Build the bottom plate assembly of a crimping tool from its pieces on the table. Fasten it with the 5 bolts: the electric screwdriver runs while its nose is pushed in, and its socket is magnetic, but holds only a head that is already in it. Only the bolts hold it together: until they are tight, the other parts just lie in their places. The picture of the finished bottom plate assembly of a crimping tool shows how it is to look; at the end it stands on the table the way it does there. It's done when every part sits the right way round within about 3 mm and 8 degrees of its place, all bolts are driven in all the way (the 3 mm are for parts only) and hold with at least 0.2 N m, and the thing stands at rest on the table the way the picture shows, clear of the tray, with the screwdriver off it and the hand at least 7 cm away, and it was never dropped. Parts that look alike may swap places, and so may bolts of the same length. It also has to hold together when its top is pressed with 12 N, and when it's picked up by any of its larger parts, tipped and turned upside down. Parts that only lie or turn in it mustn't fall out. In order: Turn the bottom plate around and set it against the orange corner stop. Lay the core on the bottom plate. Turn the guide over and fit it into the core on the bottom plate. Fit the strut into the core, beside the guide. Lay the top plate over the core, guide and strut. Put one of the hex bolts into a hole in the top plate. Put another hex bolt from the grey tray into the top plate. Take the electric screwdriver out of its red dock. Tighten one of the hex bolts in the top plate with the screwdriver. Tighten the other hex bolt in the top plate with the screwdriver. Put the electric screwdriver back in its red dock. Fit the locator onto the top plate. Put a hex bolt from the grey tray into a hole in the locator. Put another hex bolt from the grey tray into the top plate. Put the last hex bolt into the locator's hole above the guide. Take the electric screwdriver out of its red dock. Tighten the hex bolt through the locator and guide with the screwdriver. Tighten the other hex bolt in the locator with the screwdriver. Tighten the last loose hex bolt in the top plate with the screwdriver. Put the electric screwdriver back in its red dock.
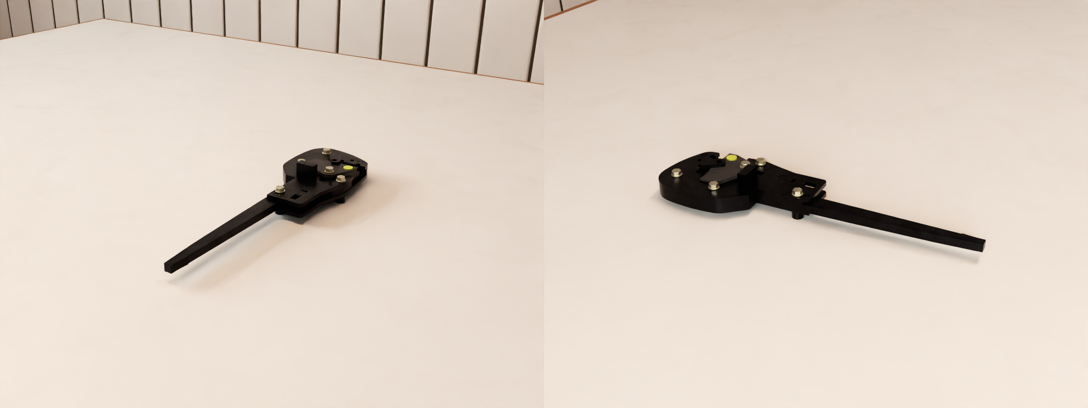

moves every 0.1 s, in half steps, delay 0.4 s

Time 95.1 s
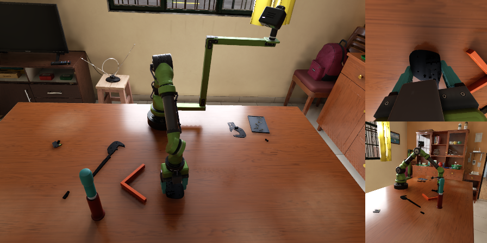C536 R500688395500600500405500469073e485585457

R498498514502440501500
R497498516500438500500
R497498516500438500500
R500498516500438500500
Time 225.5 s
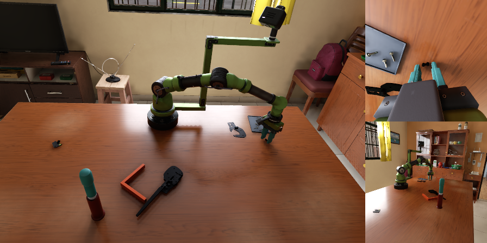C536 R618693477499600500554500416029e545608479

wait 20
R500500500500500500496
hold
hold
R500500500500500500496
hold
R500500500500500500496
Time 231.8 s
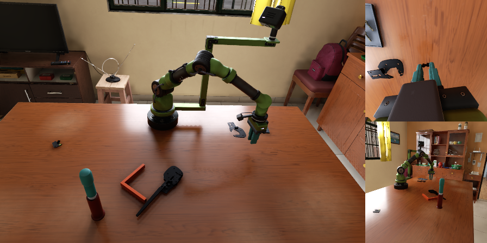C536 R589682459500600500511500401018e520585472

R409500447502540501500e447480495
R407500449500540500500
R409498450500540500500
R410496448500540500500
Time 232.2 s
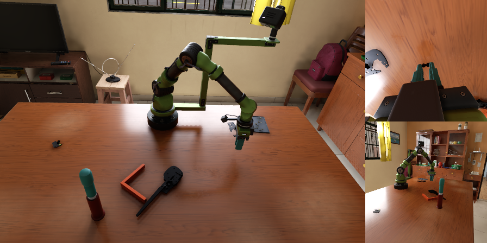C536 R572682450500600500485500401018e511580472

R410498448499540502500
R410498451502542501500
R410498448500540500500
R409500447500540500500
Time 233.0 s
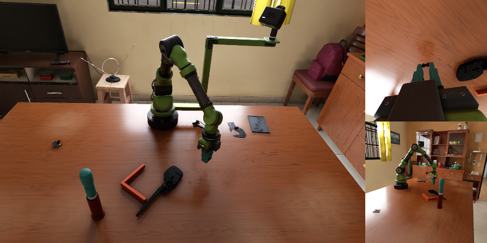C536 R532681428501600500431501428018e492574472

R419500453500538500500
R430504459500532500500
R448518469500522500500
R466528482500512500500
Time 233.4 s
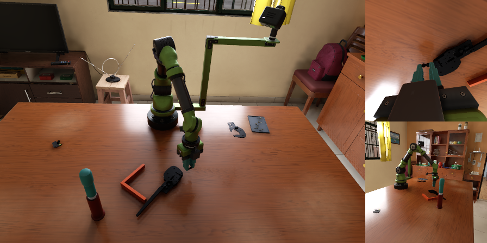C536 R513681416501600500413501451018e486574470

R485528493499506502500
R497520500
R502510501
hold
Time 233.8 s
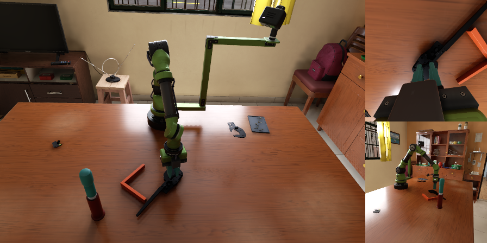C536 R497683407501600500403501474018e481578465

R500500500
hold
hold
hold
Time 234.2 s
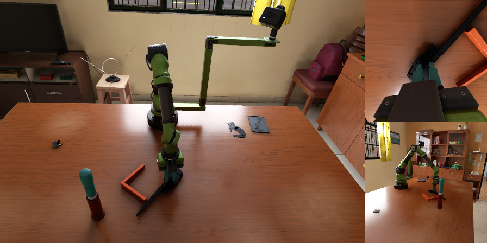C536 R496687406500600500403500476018e481579464

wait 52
R500502500
R498504499500496500500
R500506497
hold
hold
hold
hold
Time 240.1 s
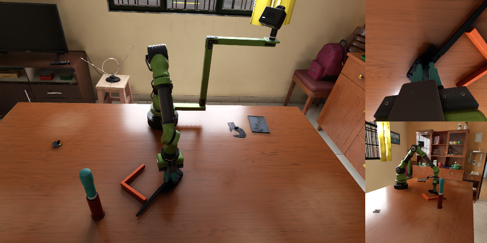C536 R496688406500600500403500474018e481579463

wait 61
R500502500
R500504500500498500500
hold
R500502500
hold
hold
hold
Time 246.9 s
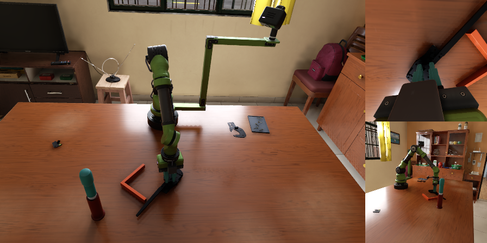C536 R496688406500600500404500473018e481580463

R500502500
hold
hold
hold
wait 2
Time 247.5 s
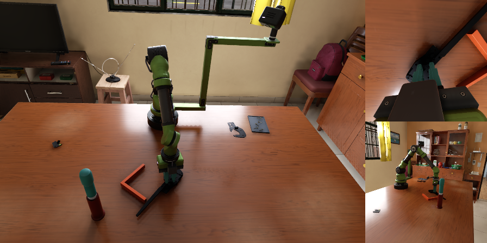C536 R496689406500600500404500473018e481580463

R500502500
hold
R500504500
hold
R500502500
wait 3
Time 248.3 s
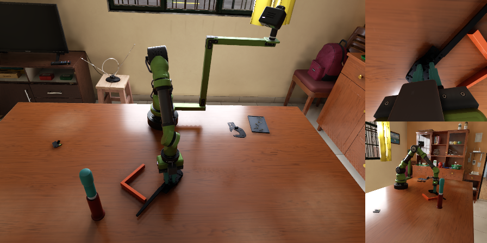C536 R496689406500600500404500473018e481580462

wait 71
R500500500500500500514
R500500500500500500507
hold
hold
hold
hold
hold
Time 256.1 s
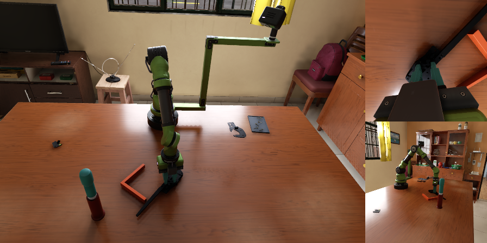C536 R496689406500600500404500473030e481580462

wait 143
R500498500
R503484503
R509472508500496500500
R525470526500488500500
R541478547500480500500
R557488563500472500500
R569496570502468501500
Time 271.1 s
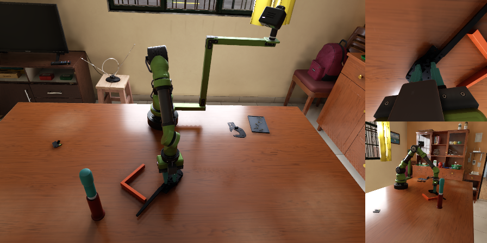C536 R496688406500600500404500473025e481579463

R572498576502466501500
R571498577500466500503
R572498576501464498500
R573498574501464498507
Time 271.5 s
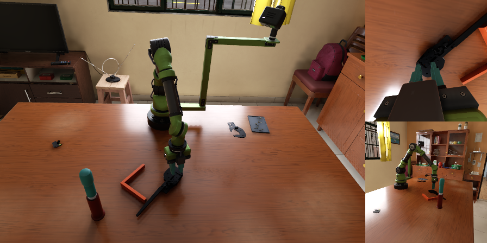C536 R506683417500600500410500457025e485573472

R574498577500466500500
R574500577500466500506
R574500577500464500500
R574498577500464500505
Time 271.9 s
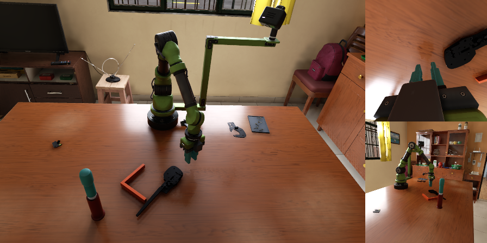C536 R520683432500600500422500438025e488571477

R574500577503466500500
R574502577503466500504
R575504576500466500500
R575502576500466500500
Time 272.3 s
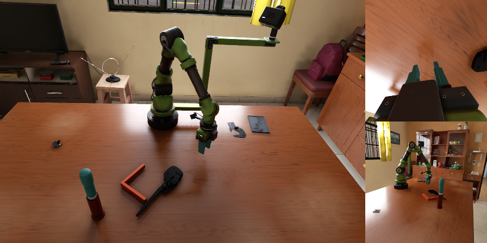C536 R538683450500600499444499417043e495569483

R575500576501464498500
R574500577501464498503
R574500577500466500500e545520496
R572500576500466500500
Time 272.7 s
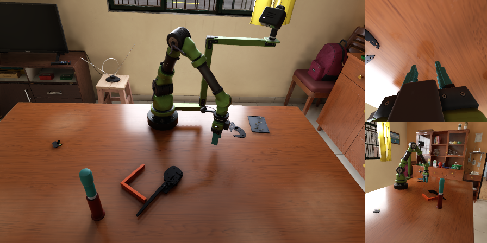C536 R552683465499600500463500407047e501570484

R568500572501468498500
R561500567501470498500
R550500555500476500500
R541498542500482500500
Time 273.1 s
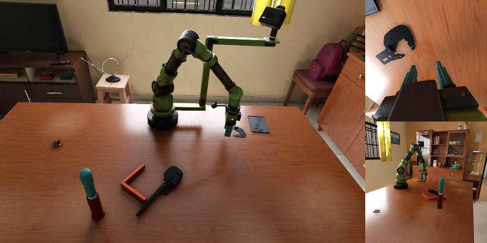C536 R570683483499600500492500400050e513574483

R528498526500486500500
R517500517501490498500
R509502508
R503500503
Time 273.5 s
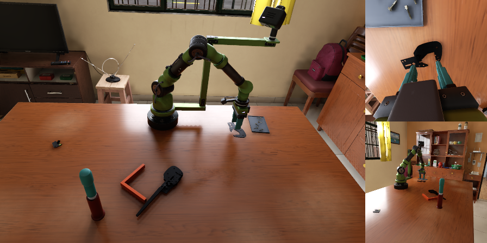C536 R581683496499600500511500401050e521578485

hold
hold
hold
hold
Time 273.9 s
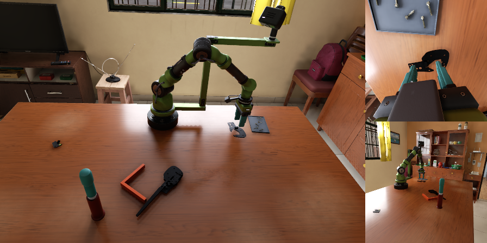C536 R585683500500600500518500402050e524580485

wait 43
R499506502500500500496
R496518502
R492528501498500499500
R492536501498500499496
R493536502
R496528502500500500496
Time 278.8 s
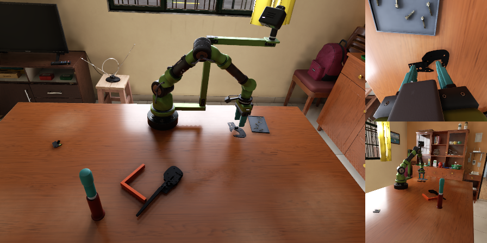C536 R585683500500600500518500402050e524580485

R498516499
R500506500500500500496
hold
R502500501500500500496
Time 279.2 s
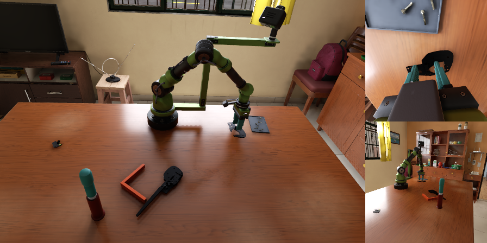C536 R584691500500600500518500402038e527582485

R500500500
R500500500500500500496
hold
R500500500500500500496
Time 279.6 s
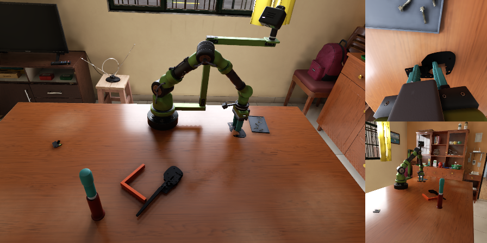C536 R584692500500600500518500402034e528583485

hold
hold
hold
hold
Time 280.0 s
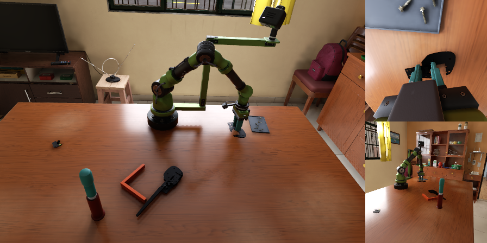C536 R584692500500600500518500402022e528583485

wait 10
R500500500500500500478
hold
hold
hold
hold
hold
hold
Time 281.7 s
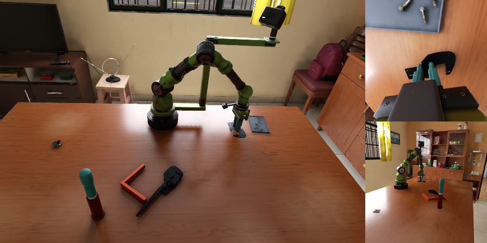C536 R584692500500600500518500402010e528583485

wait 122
R500498500
R500486500
R498468499
R498444499
R498430499
R500430500
R500440500
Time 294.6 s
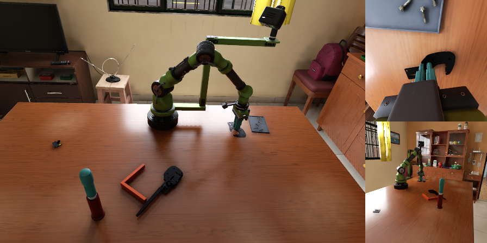C536 R584690500500600500518500402007e526581485

R500456500
R500470500
hold
R501494498
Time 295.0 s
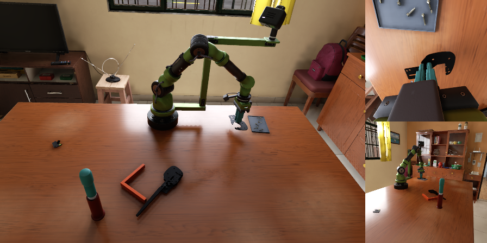C536 R583677500500600500518500402007e519575488

hold
hold
R500500500
hold
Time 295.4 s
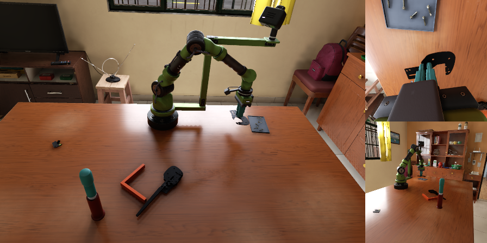C536 R583671500500600500518500402007e517574489

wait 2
R499500494500506500500
R497502485500516500500
R494504469500526500500
R492506454500538500500
R486510439500552500500
R479512425500566500500
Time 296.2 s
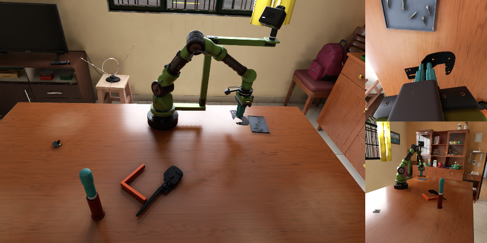C536 R583671500500600500517500401007e517574488

R472512414500576500500
R464514402500586500500
R455514395499596502500
R445514389499606502500e478500476
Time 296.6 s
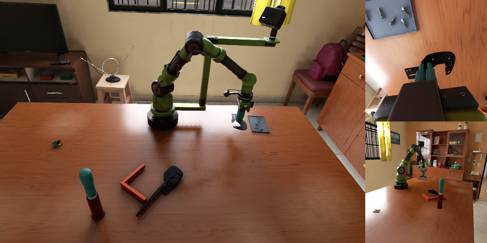C536 R581673490500600500489500401007e515574487

R433512384500614500500
R421512382500620500500
R410510383498624499500
R399508387497626500500
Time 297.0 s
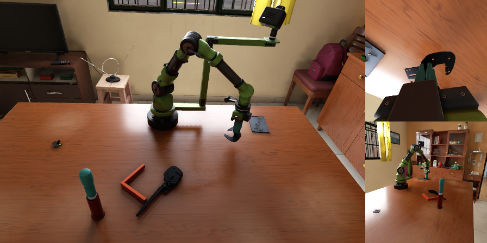C536 R574676470500600500432500427007e512574484

R390506395500626500500
R385504404500624500500
R380502413500622500500e470504477
R380500426499616502500
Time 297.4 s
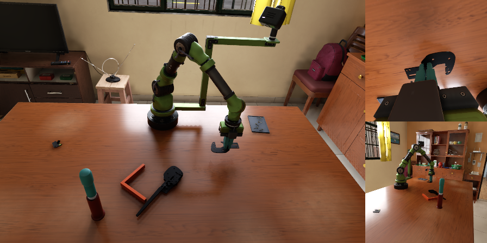C536 R557679444500600500400500507007e506574479

R381498437499608502500
R389498449500600500500
R398496459500588500500e473504485
R411496470500574500500
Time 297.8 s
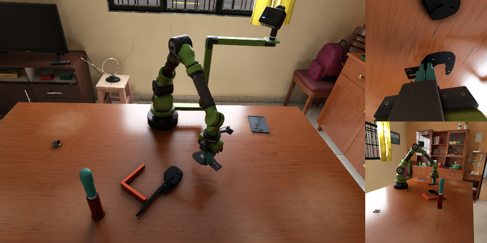C536 R529680421500600500457500590007e499574474

R424496478500562500500
R442496485500548500500
R462496492499530502500
R481498497500514503500
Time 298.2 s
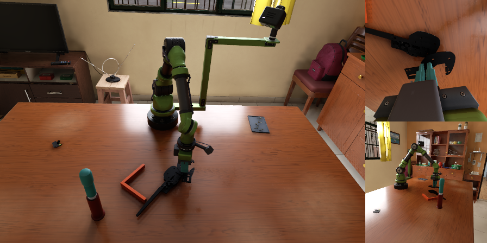C536 R508680412500600500519500598007e495574472

R494500498502504501500
R500500500
hold
hold
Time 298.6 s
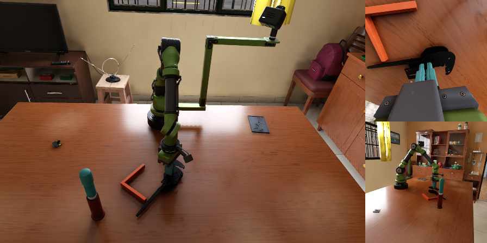C536 R495679408500600499553500585007e492575471

R501498498500500500500
hold
R500504500
R502516501
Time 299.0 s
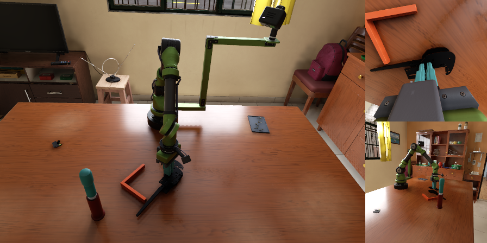C536 R494679408500600500555500583007e492575470

R502528501
R500528500
R499522502
R500510500
hold
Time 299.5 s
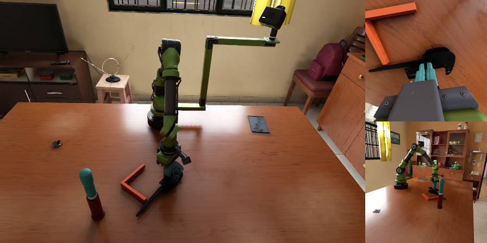C536 R495681408500600500555500583007e492575470

hold
hold
hold
hold
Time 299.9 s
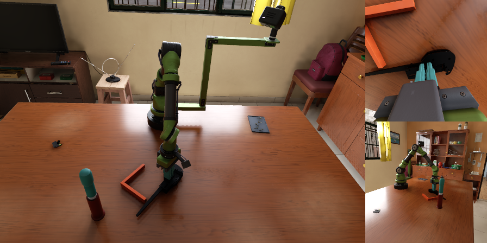C536 R494685408500600500555500583007e493577467

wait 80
R500500500
R500504500
R497508500
hold
hold
hold
hold
hold
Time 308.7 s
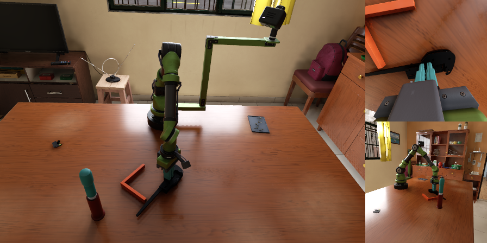C536 R494686408500600500555500583007e493577467

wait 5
R500502500
R501504498
R501506498
R503506500
R502506501
R500506500
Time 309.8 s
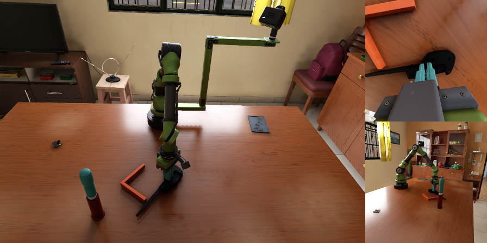C536 R494687408500600500555500583007e493578466

R500496500
hold
hold
R500500500
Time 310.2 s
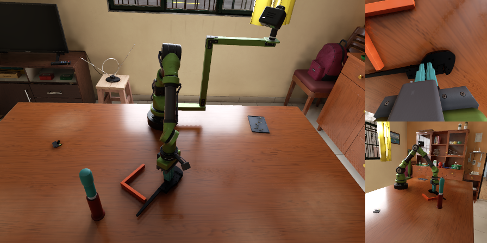C536 R494688408500600500555500583007e493578466

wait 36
R501500498
hold
R503502500500498500500
hold
R503500500
R502498501
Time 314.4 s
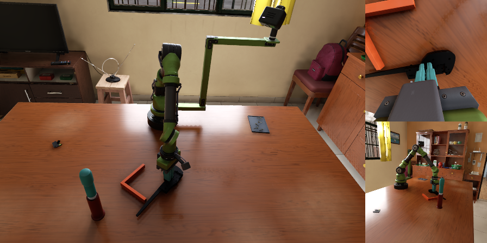C536 R494688408500600500555500583007e493578466

hold
R500500500
R498500499501502498500
R500500497
R500498497500502500500
R501498498
R503498500
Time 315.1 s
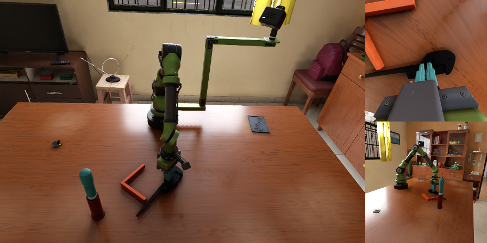C536 R494688408500600500554500584007e493578466

R502500501
hold
R499500502500498500500
hold
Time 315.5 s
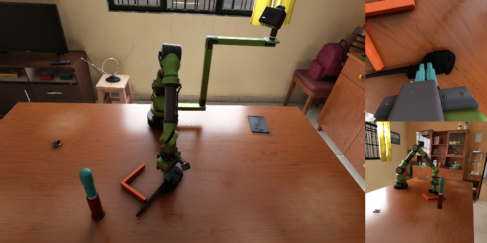C536 R494688408500600501555500583007e493578466

R497500500500498500500
R498500499
hold
R500500500500500500500
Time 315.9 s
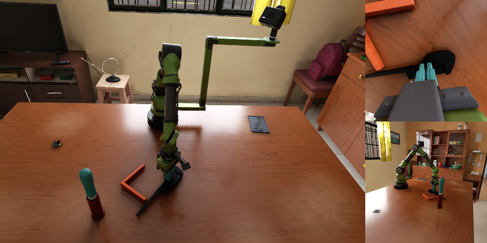C536 R494688408500600500555500584007e493578466

R500500500500502500500
hold
hold
hold
hold
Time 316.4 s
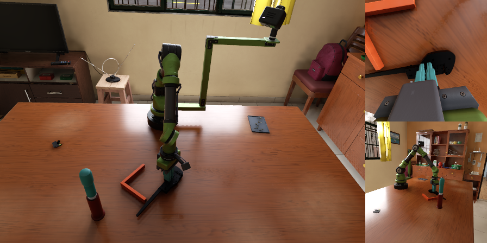C536 R494688408500600500555500584007e493578466

hold
hold
hold
hold
R499500502500500500514
R499500502500500500508
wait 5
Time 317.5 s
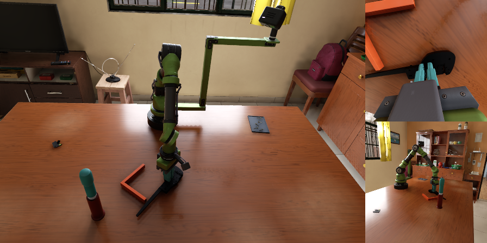C536 R494688408500600500555500584017e493578466

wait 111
R503490500
R503474500500498500500
R514464512500492500500
R532464530500482500500
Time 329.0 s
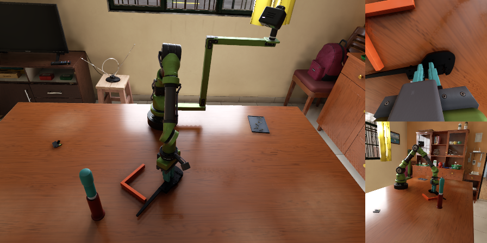C536 R494688408500600500555500584015e493578466

R554474545500470500500
R568486556500462500500
R575492563500458500500
R580492564502456501504
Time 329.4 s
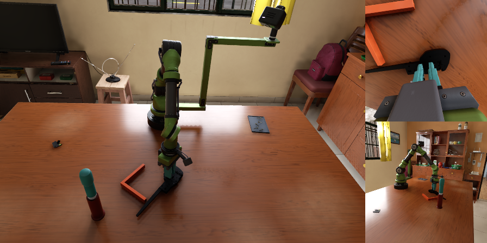C536 R498681411500600500549500587015e493575471

R580494564502454501500
R580496564500456500512
R578498565500456500500
R580496567501456498523
